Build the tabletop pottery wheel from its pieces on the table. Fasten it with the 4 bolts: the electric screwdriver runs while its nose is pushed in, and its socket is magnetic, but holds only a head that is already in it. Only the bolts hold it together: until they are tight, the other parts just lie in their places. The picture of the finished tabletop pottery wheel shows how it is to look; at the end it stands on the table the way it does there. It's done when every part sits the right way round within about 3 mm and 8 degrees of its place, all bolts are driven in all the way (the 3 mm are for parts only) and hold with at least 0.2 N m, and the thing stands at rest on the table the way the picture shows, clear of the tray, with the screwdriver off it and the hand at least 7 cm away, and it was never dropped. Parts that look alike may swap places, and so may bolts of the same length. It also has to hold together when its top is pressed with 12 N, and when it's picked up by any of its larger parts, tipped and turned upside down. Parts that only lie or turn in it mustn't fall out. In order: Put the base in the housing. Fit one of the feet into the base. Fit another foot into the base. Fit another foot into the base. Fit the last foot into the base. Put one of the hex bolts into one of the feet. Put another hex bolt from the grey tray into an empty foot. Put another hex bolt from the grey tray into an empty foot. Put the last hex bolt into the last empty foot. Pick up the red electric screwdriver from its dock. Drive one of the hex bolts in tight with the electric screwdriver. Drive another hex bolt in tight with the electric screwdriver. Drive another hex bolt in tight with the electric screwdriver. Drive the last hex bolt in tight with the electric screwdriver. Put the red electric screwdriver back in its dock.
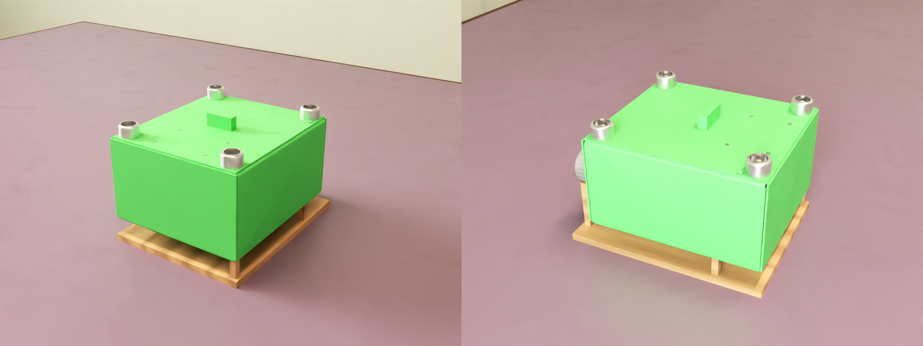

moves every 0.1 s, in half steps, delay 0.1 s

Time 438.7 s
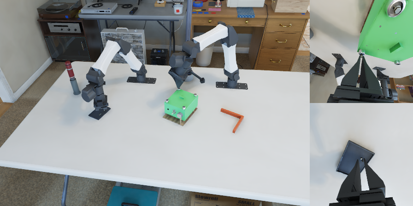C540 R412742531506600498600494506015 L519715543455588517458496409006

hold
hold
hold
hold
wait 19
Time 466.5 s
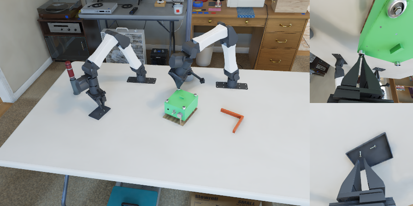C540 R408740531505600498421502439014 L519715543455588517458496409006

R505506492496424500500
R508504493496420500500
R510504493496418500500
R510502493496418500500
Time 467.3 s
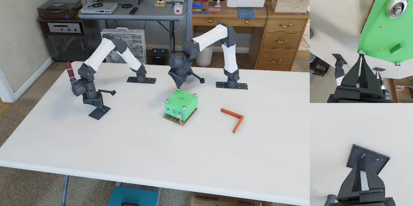C540 R409741530505600497499497400014 L519715543456588517458496409006

R508504497496418500500
R506506498496418500500
R506506498496418500500
R508504497496418500500
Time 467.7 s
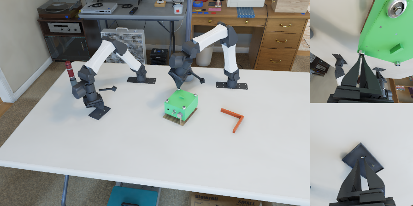C540 R410741530506600498550495413014 L519715543455588517458496409006

R508498499494418500500
R506496498494418502500
R504494498494420502500
R504494496494418502500
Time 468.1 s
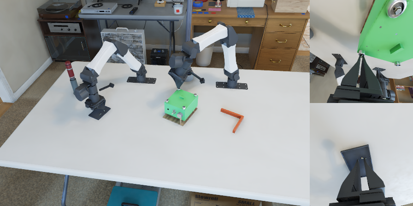C540 R411741530505600498581494441014 L519715543455588517458496409006

R504496498494418502500
R506496500494418502500
R506494502494418502500
R504492500492422503500
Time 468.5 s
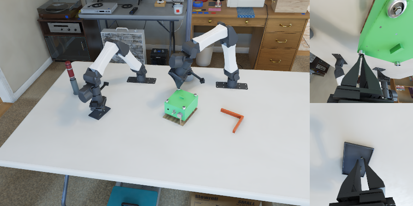C540 R411741530506600498599494486014 L519715543456588517458496409006

R504492498492428503500
R504494498494438502500
R504496498496450502500
R504496500496466502500
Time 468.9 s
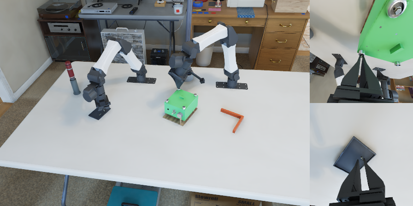C540 R411741530506600498595495532014 L519715543456588517458496409006

R504494500496480502500
hold
hold
hold
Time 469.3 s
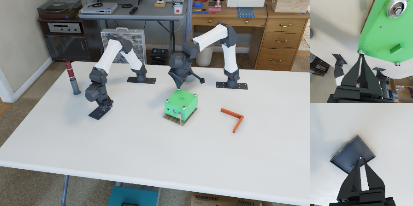C540 R412741530506600498591496542014 L519715543456588517458496409006

hold
hold
hold
hold
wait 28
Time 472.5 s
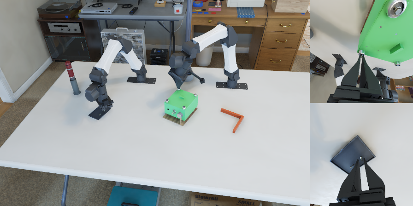C540 R412741530506600498591496542014 L519715543456588517458496409006

hold
hold
hold
hold
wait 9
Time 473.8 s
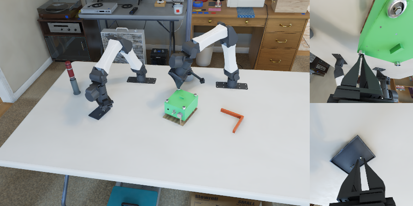C540 R412741530506600498591496542014 L519715543456588517458496409006

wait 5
R500504500500496500500
R500520502504494500500
R500530504
R500534506504496500500
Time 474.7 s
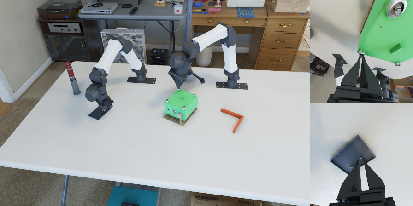C540 R412742530505600498590496543014 L519715543456588517458496409006

R502532506
R504528506506496498500
R504522506
hold
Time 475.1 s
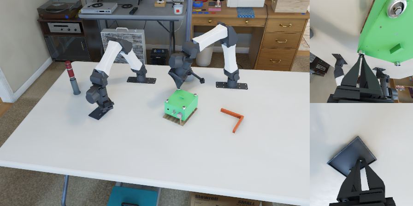C540 R412745531506600499590495544014 L519715543456588517458496409006

R502520506504498498493
hold
R504520506504498498497
hold
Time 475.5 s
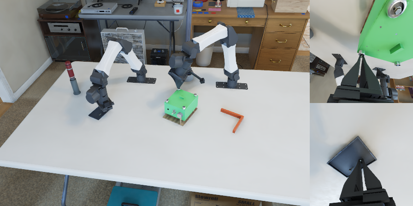C540 R412745531506600499590495544006 L519715543456588517458496409006

hold
R504520506504498498506
hold
hold
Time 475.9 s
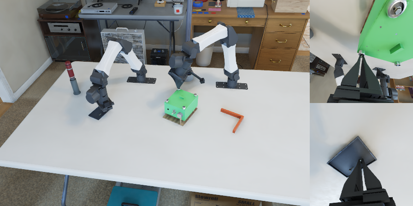C540 R412745531506600499590495544006 L519715543456588517458496409006

hold
hold
hold
hold
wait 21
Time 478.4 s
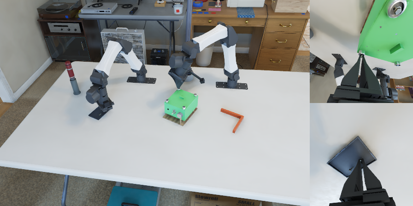C540 R412745531506600499590495544006 L519715543456588517458496409006

hold
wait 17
R498504504502500500500
R490476503498500502500
R484468505498500502500
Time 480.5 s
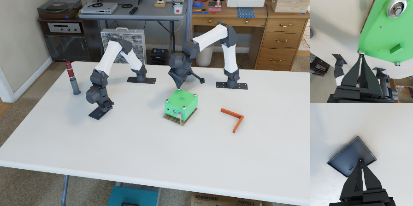C540 R411745531505600499590496544006 L519715543456588517458496409006

R475476510
R473494510
R479512508498500502500
R490518505
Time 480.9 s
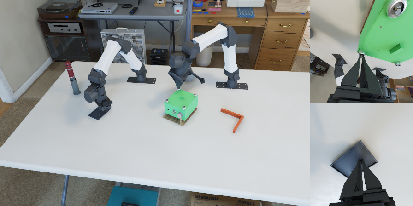C540 R409744533506600500590495544006 L519715543456588517458496409006

R498516504502500500500
R500512506504500500515
R500512506504500500508
hold
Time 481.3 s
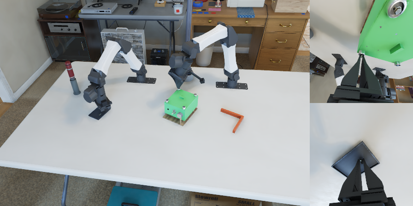C540 R408745533505600499590496544017 L519715543456588517458496409006

R502510506
R504498502502500500500
R506474494498500500500
R511468487498500502496
R514476477500500500500
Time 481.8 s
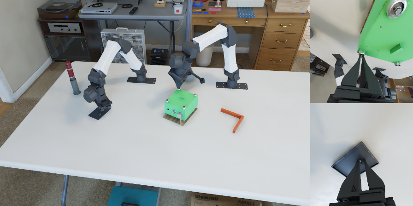C540 R409744533506600500590495544010 L519715543456588517458496409006

R514488475
R506494479
hold
hold
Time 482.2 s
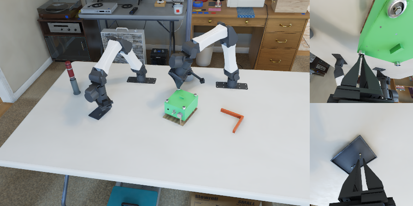C540 R411742530505600499590495544010 L519715543456588517458496409006

hold
hold
hold
hold
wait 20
